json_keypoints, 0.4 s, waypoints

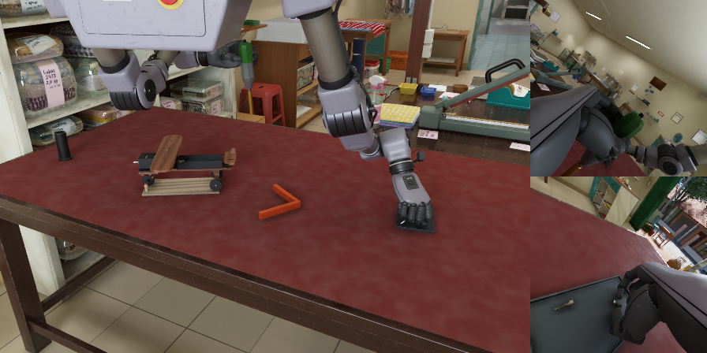R 325 -510 761, 0 0 -100, -87 -49 0, 5, tips 15 32 108, 22 61 110, 5 43 74, -11 40 66, -27 37 59. L 461 -22 1160, -71 -70 -11, -67 72 -20, 27, tips 16 -25 124, 22 -67 126, 5 -67 125, -12 -66 122, -31 -61 110. Base. Camera -766 -344 1391, 88 19 -43, 21 -98 -1
{"right": {"points": [325.1, -509.5, 880.6, 336.4, -503.6, 760.6, 314.5, -515.9, 760.6], "thumb": [15.2, 31.8, 108.2], "index": [22.1, 60.6, 109.6], "middle": [5.0, 43.3, 74.1], "ring": [-11.3, 40.3, 66.1], "little": [-27.0, 37.2, 59.2]}, "left": {"points": [546.3, 61.0, 1173.0, 445.2, -5.5, 1154.8, 477.0, -39.4, 1164.2], "thumb": [15.6, -24.8, 124.3], "index": [22.3, -67.3, 125.5], "middle": [5.0, -66.9, 125.2], "ring": [-12.5, -66.2, 121.9], "little": [-31.0, -61.1, 109.5]}, "base": [0.0, 0.0, 0.000]}

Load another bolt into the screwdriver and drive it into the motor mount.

{"right": {"points": [325.1, -509.5, 877.6, 335.1, -504.3, 757.6, 315.7, -515.2, 757.6], "thumb": [15.6, 34.7, 108.4], "index": [22.1, 57.8, 110.0], "middle": [5.0, 43.3, 74.2], "ring": [-11.4, 40.3, 66.2], "little": [-27.3, 37.3, 58.5]}, "left": {"points": [546.5, 61.1, 1173.7, 450.5, -10.8, 1157.0, 472.2, -33.9, 1163.4], "thumb": [20.0, -57.8, 112.3], "index": [21.3, -48.3, 118.7], "middle": [5.0, -57.4, 121.6], "ring": [-14.5, -62.4, 120.9], "little": [-31.0, -61.9, 109.5]}}
